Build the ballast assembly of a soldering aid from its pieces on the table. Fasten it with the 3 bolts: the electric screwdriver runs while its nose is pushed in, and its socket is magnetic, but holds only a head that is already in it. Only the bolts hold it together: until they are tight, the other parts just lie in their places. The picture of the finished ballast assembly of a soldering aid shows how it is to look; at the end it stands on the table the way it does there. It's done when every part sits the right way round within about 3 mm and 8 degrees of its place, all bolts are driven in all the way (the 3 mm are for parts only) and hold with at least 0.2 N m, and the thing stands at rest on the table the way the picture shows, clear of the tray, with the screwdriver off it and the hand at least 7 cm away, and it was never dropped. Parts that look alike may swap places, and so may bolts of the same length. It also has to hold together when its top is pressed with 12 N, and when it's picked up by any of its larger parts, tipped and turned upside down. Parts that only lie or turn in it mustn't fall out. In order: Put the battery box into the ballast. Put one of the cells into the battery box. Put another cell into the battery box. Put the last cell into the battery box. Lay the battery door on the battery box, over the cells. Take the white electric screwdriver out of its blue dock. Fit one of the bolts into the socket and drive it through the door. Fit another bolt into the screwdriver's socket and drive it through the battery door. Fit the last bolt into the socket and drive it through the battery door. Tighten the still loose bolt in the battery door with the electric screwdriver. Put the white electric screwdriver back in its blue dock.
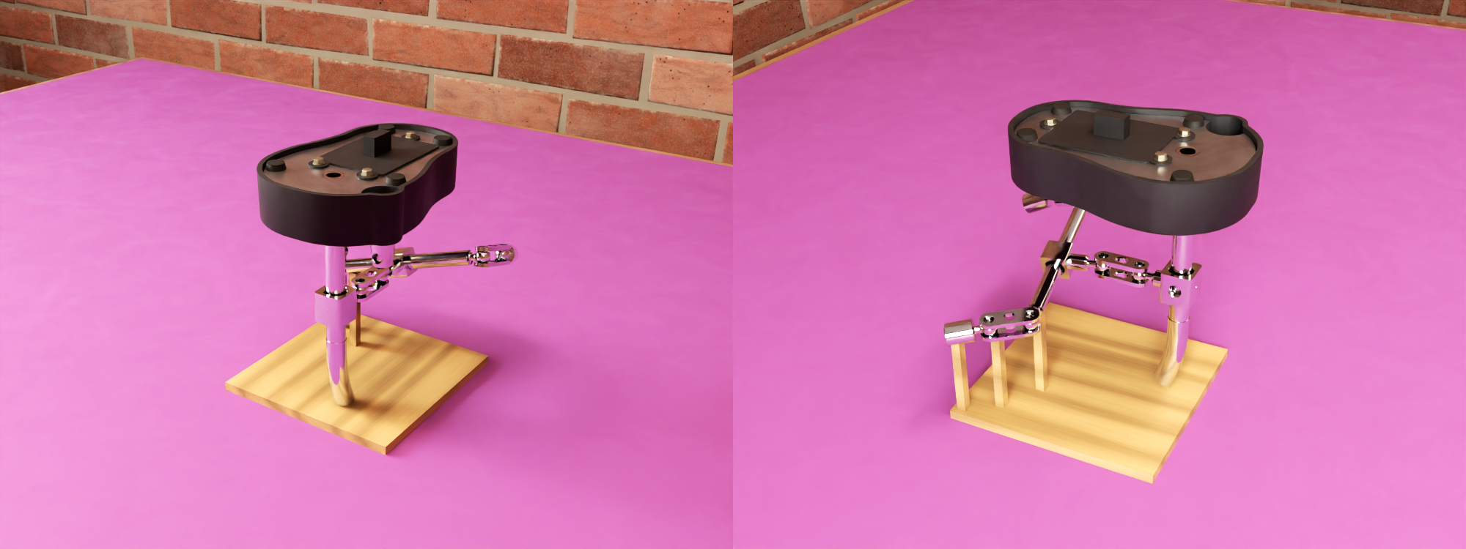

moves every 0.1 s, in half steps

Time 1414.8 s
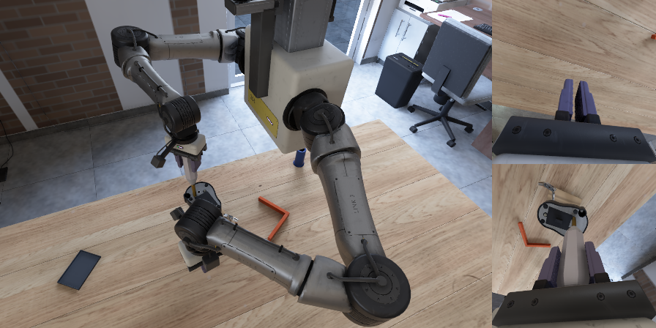C547 R461658392499600501407499537034e415604459 L477674326499600500586501552008e553628295

R504514500
R501514498
hold
hold
hold
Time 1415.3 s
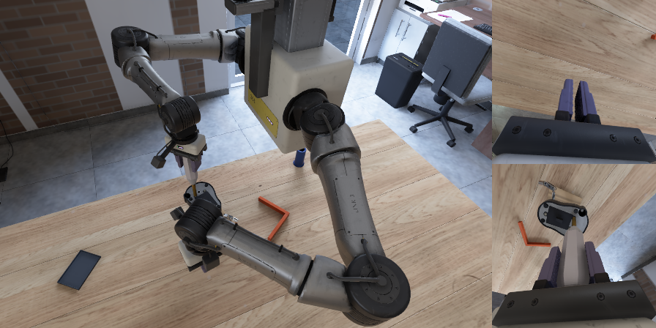C547 R461658392500600501407500537034e416604459 L477674326499600500586501552008e553628295

hold
R501514503
hold
hold
hold
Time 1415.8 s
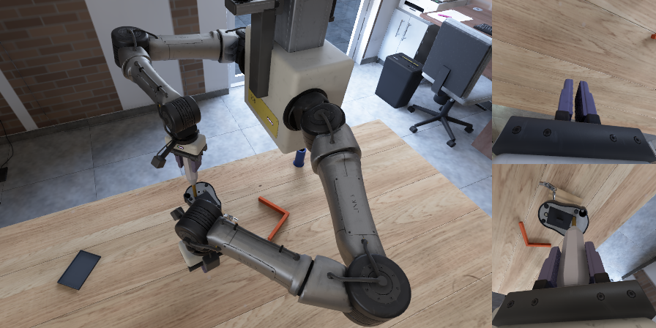C547 R461658392500600501407499537034e415604459 L477674326499600500586501552008e553628295

hold
hold
hold
hold
hold
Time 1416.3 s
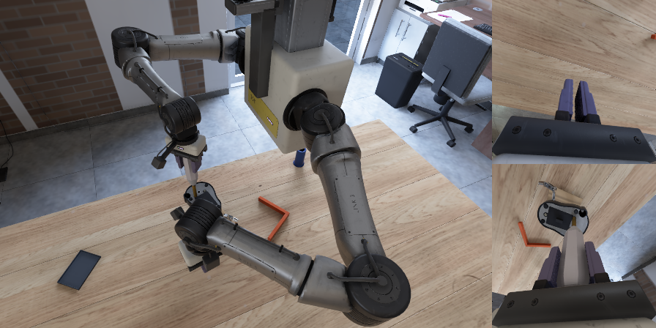C547 R461658392500600501407499537034e415604459 L477674326499600500586501552008e553628295

hold
hold
hold
hold
hold
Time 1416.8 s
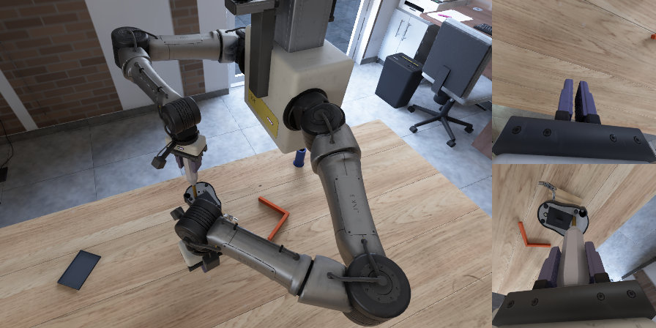C547 R461658392500600501407499537034e415604459 L477674326499600500586501552008e553628295

hold
hold
hold
hold
hold
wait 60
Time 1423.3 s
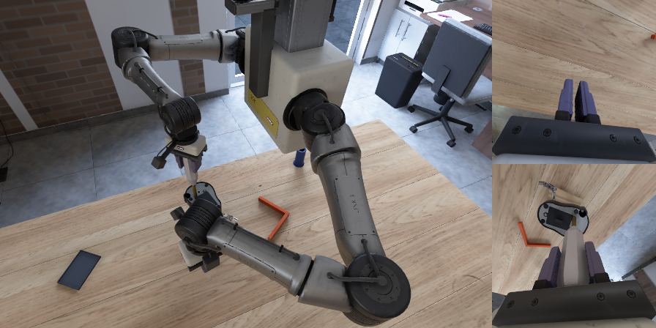C547 R461658392500600501407499537034e415604459 L477674326499600500586501552008e553628295

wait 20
R502504501
R502502501
R502498501
R502498501
hold
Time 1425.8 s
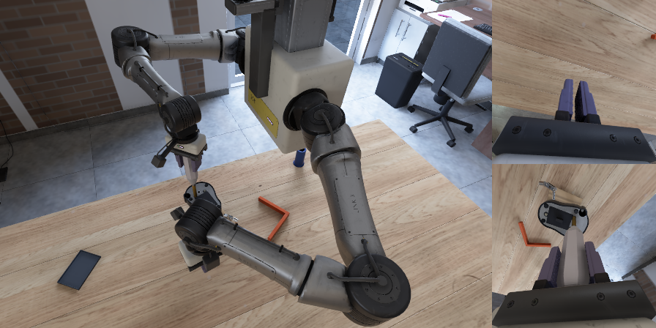C547 R461657392500600501407499537034e415604459 L477674326499600500586501552008e553628295

hold
hold
hold
R500506500
R500510500
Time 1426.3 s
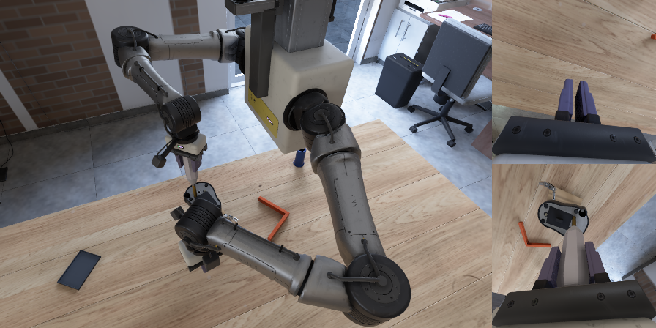C547 R461658392500600501407499537034e415604459 L477674326499600500586501552008e553628295

R500512500
R501512498
hold
hold
hold
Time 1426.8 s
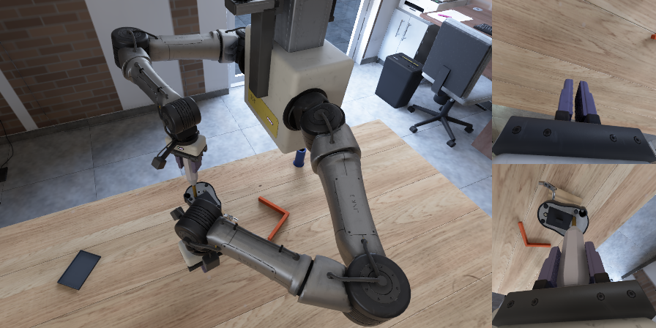C547 R461658392500600501407499537034e415604459 L477674326499600500586501552008e553628295

hold
hold
hold
hold
hold
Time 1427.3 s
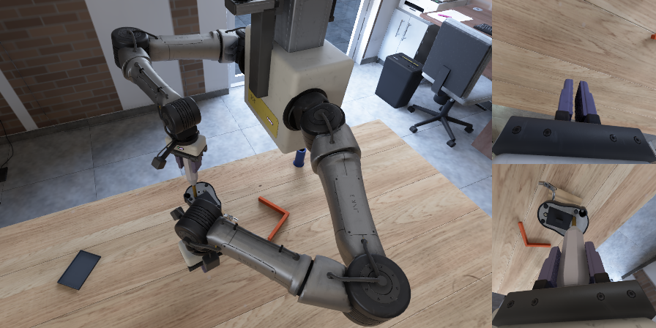C547 R461658392500600501407499537034e415604459 L477674326499600500586501552008e553628295

hold
hold
hold
hold
hold
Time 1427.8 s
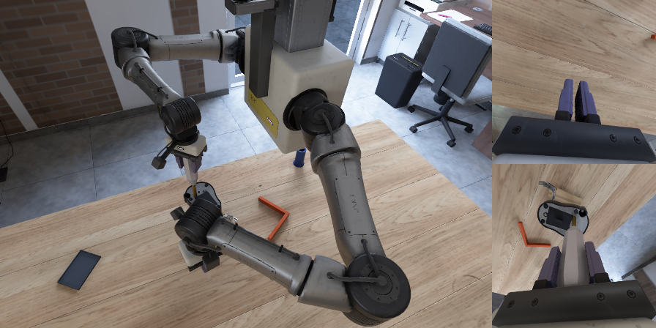C547 R461658392500600501407499537034e415604459 L477674326499600500586501552008e553628295

hold
hold
hold
hold
hold
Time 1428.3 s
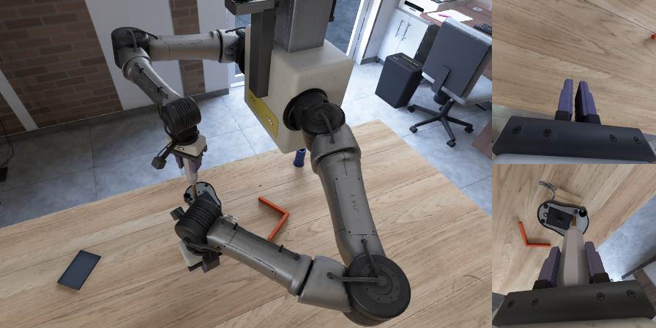C547 R461658392500600501407499537034e415604459 L477674326499600500586501552008e553628295

hold
hold
hold
hold
hold
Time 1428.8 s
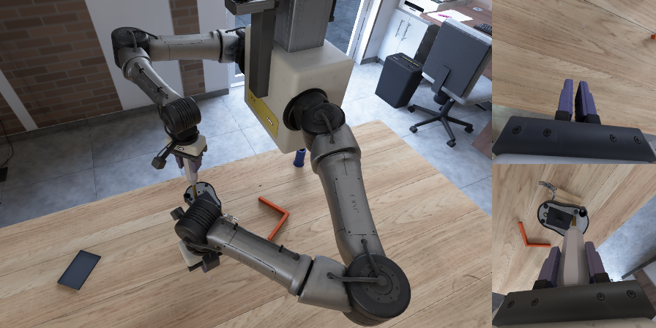C547 R461658392500600501407499537034e415604459 L477674326499600500586501552008e553628295

hold
hold
hold
hold
hold
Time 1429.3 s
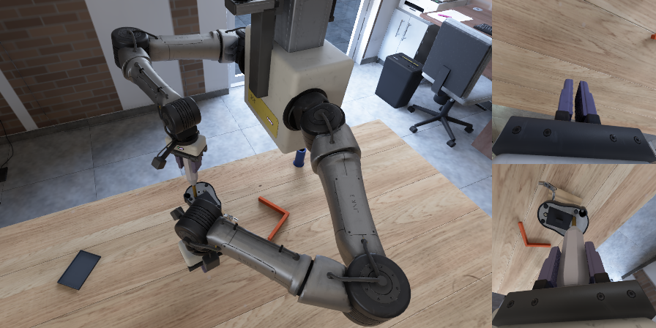C547 R461658392500600501407499537034e415604459 L477674326499600500586501552008e553628295

hold
hold
hold
hold
hold
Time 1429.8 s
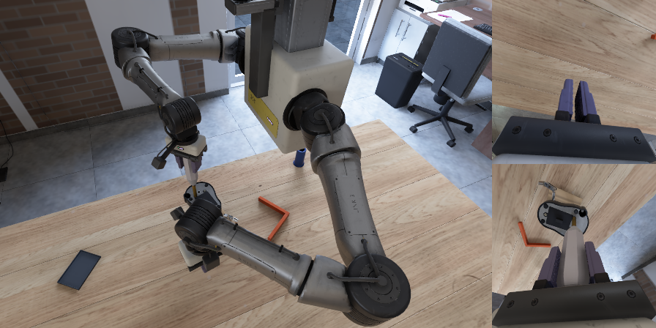C547 R461658392500600501407499537034e415604459 L477674326499600500586501552008e553628295

hold
hold
hold
hold
hold
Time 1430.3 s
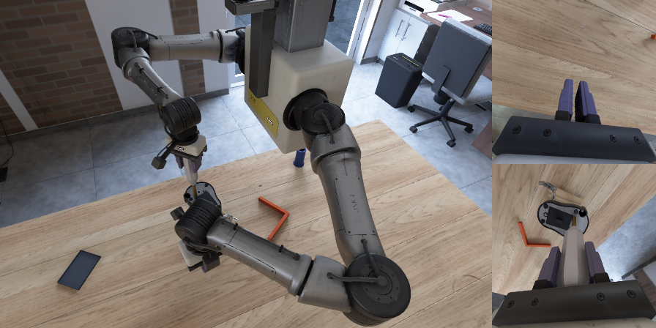C547 R461658392500600501407499537034e415604459 L477674326499600500586501552008e553628295

hold
hold
hold
hold
hold
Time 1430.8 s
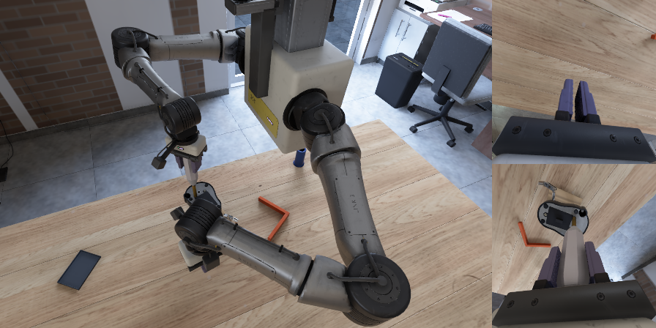C547 R461658392500600501407499537034e415604459 L477674326499600500586501552008e553628295

hold
hold
hold
hold
hold
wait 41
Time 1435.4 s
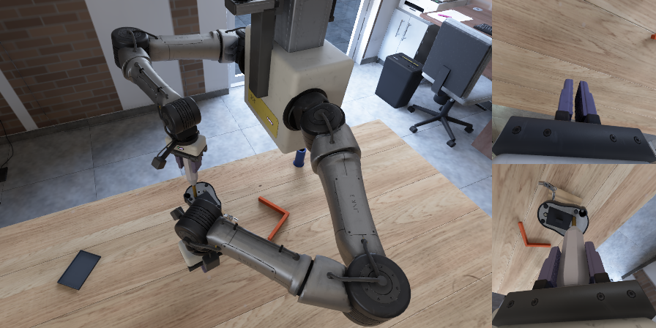C547 R461658392500600501407499537034e415604459 L477674326499600500586501552008e553628295

hold
R500498500
R499482502
R499470502e501478507
R497462501
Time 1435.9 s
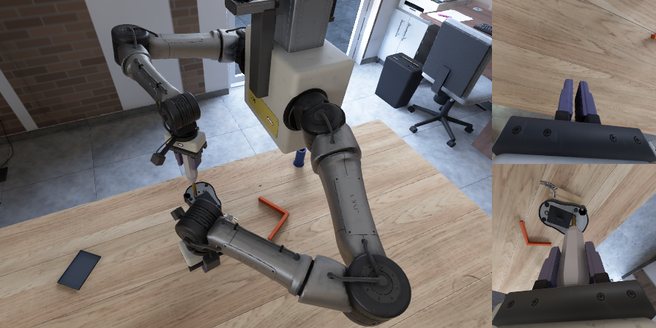C547 R461656392500600501407500537034e415603459 L477674326499600500586500552008e553628295

R488460505
R479462514
R462488527
R444524540
R439552554
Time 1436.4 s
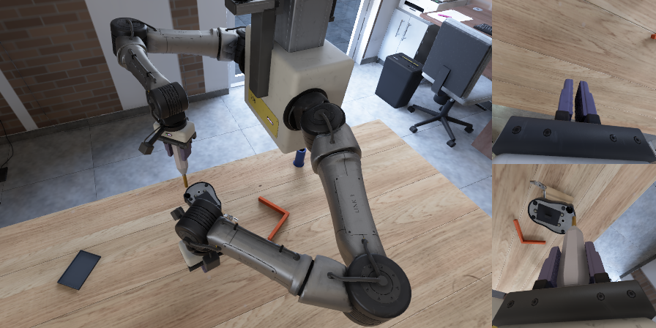C547 R454652397500600501407500537034e413601468 L477674326499600500586501552008e553628295

R450558564
R469560574e479532577
R488560582
R499550574
R503536558
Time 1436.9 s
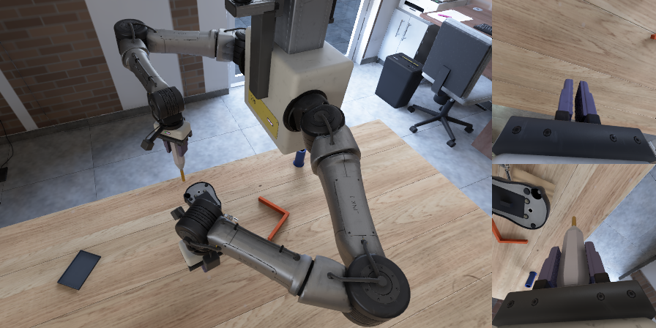C547 R447668417500600501407500537034e408610487 L477674326499600500586501552008e553629295

R502522535
hold
hold
hold
hold
R500498500
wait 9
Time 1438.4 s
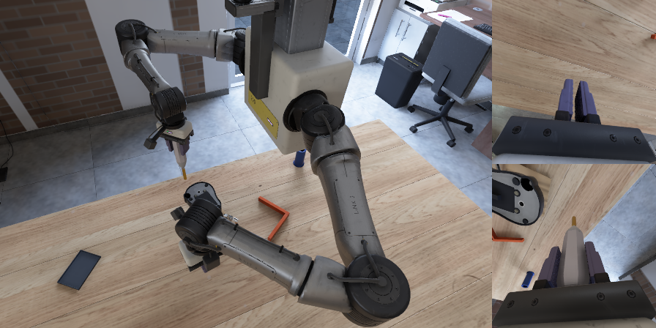C547 R447670420500600501407500537034e407612490 L477674326499600500586501552008e553629295

B497500500
B490501500
B481501500
B471500500
B463500500
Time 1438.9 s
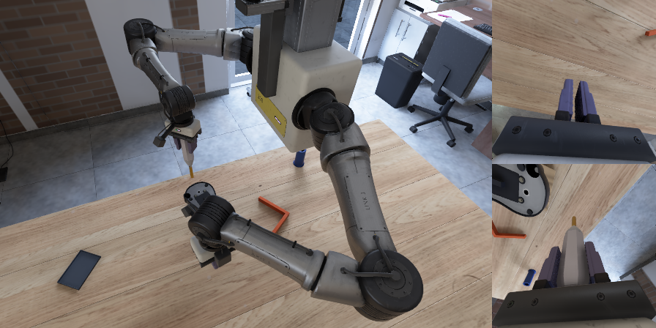C547 R455670423500600501407500537034e413612493 L485674329499600500586501552008e559629298

B455501499
B448501499
B442501499
B437501500
B432501499
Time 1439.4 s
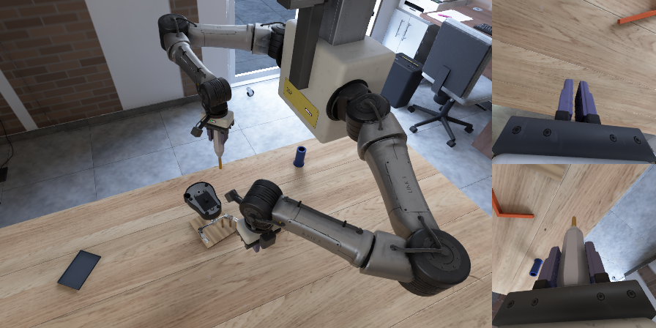C547 R481670435500600501407500537034e438612504 L511674340499600500586501552008e584629308

B428501499
B426501499
B426501500
B426501499
B427501499
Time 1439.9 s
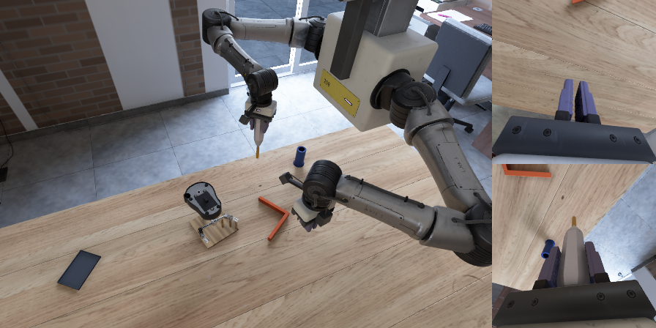C547 R516670450500600501407500537034e473612518 L546674355499600500586501551008e618629322

B428501499
B432501500
B436501499
B441500499
B447500499
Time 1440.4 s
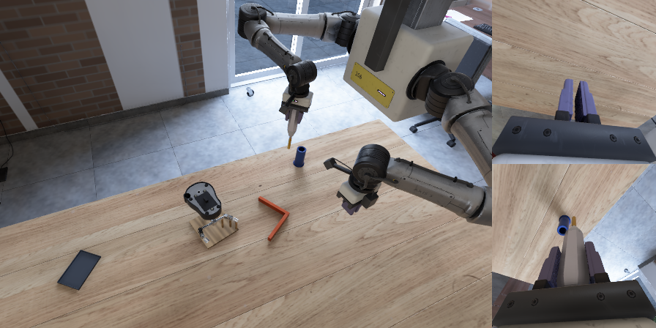C547 R547670463500600501407500538034e505612532 L576674368499600500586501551008e649629336

B455501500
B463501500
B471500500
B479500500
B488500500
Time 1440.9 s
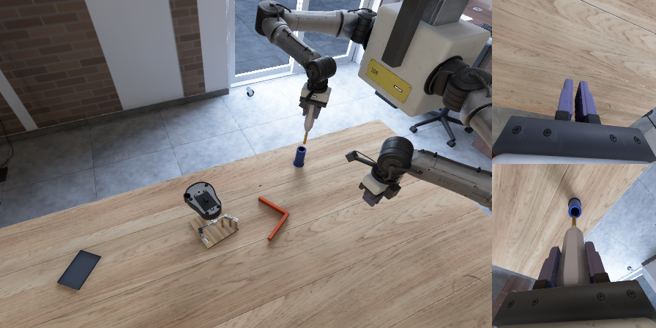C547 R562670469500600501407500538034e522612539 L591674375499600500586500551008e666629342

hold
hold
hold
hold
hold
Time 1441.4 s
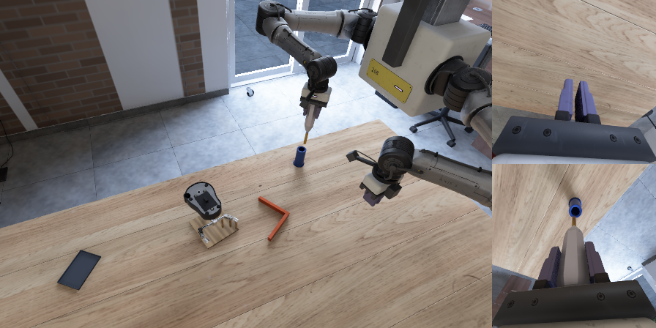C547 R562670469500600501407500538034e523612540 L591674374499600500586501551008e667629343

hold
hold
hold
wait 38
R498500499
R495514497
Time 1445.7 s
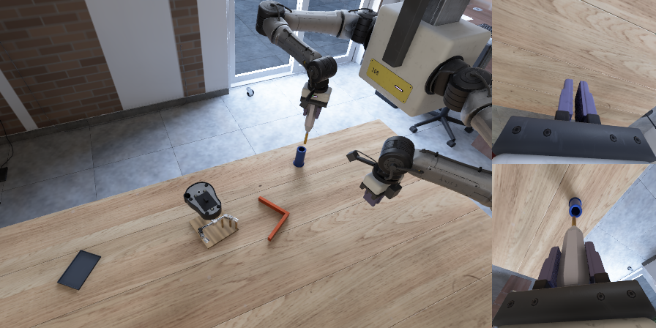C547 R562670469500600501407500538034e523612540 L591674374499600500586501551008e667629343

R491530495500498500500
R489542494
R489546494
R494554494
R499558497
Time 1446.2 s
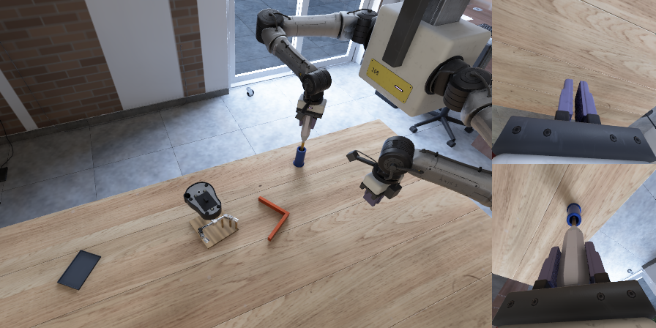C547 R560683468500600501407500537034e522619539 L591674374499600500586501551008e667629343

R501560498
R498558499
R499546502
R501532503
R502522501e502508496
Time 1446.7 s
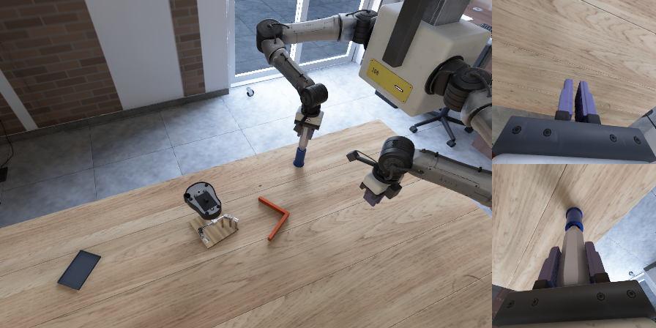C547 R560695468500600501407500537034e523628538 L591674375499600500586501551008e667629343

R503516499
hold
R502502501
hold
hold
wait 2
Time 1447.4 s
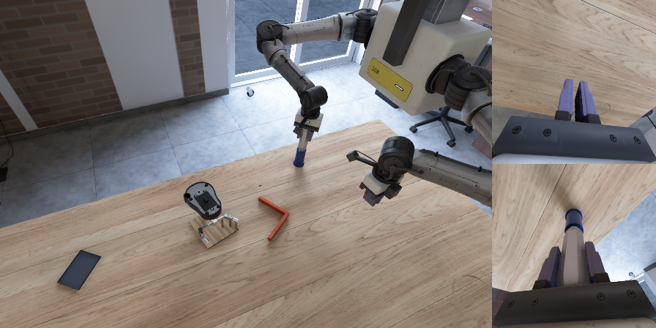C547 R560697468499600501407499537034e523629537 L591674374499600500586501551008e667628343

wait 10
R503500499501500498518
hold
hold
hold
hold
hold
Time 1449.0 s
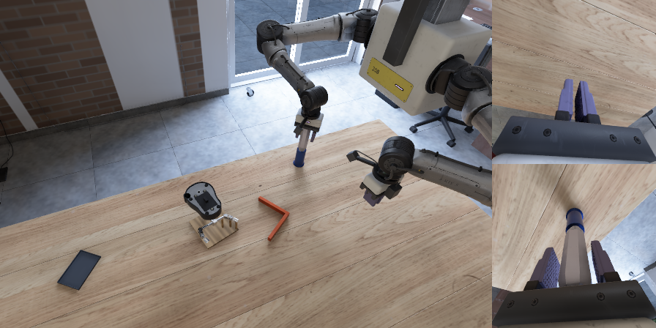C547 R560697468500600501407499537050e523629537 L591674374499600500586501551008e667628343

R499496502
R499478502
R499458502
R496442498
R496436498
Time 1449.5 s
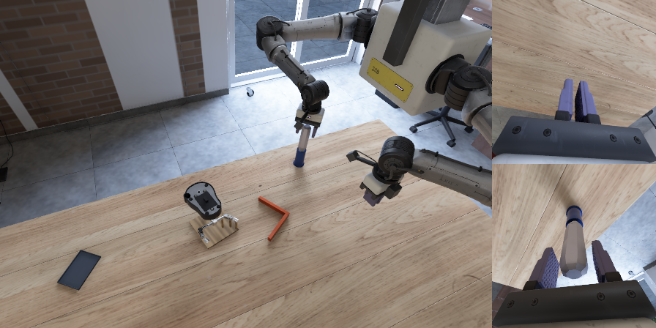C547 R560690468500600501407500537052e523625538 L591674375499600500586501551008e667628343

R498434499
R502436501
R500440500
R500448500e500462504
R500468500
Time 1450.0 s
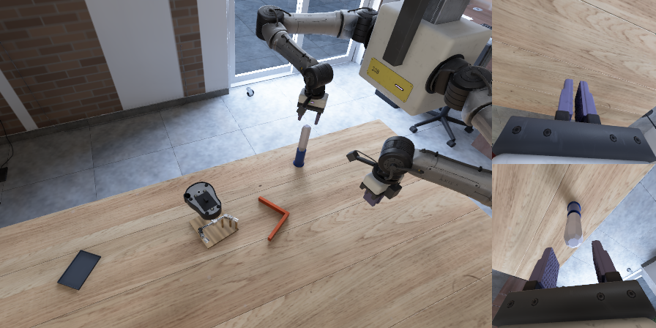C547 R560674468500600501407500537052e522615539 L591674374499600500586501551008e667628343

hold
hold
hold
hold
hold
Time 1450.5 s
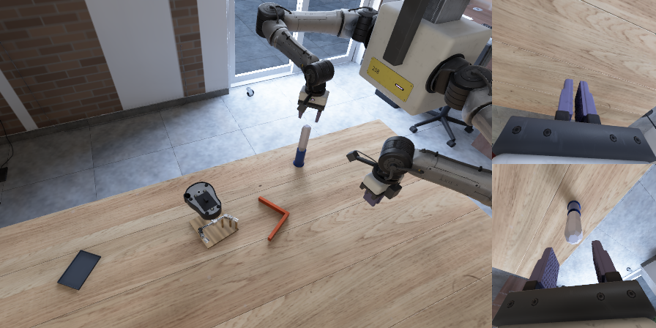C547 R560673468500600501407500537052e522614539 L591674374499600500586501551008e667628343

hold
hold
hold
hold
hold
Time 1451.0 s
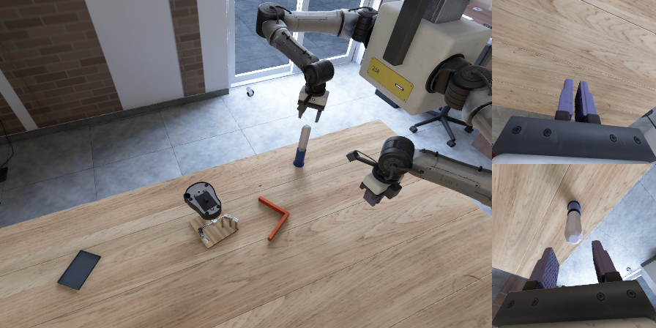C547 R560673468500600501407500537052e522614539 L591674374499600500586501551008e667628343

done
